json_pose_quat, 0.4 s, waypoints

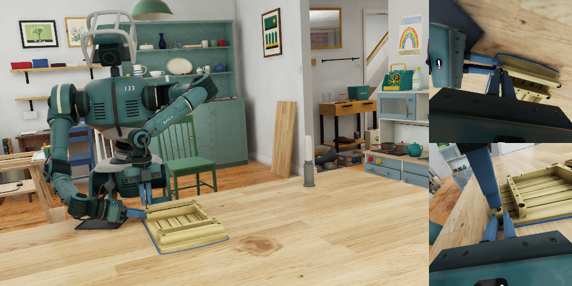R 467 96 27, -22 92 -32, 97 23 0, 13. L 463 107 71, 0 0 -100, -31 95 0, 6. Base. Camera 1702 215 447, -98 11 -16, 12 99 -8
{"right": {"position": [0.467, 0.096, 0.027], "rotation": [0.456, -0.503, -0.638, -0.363], "gripper": 0.013}, "left": {"position": [0.463, 0.107, 0.071], "rotation": [0.002, -0.155, 0.988, 0.001], "gripper": 0.006}, "base": [0.000, 0.000, 0.000]}

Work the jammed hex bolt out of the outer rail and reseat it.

{"right": {"position": [0.466, 0.095, 0.018], "rotation": [0.450, -0.509, -0.642, -0.357], "gripper": 0.000}, "left": {"position": [0.465, 0.108, 0.078], "rotation": [0.001, -0.155, 0.988, 0.001], "gripper": 0.000}}
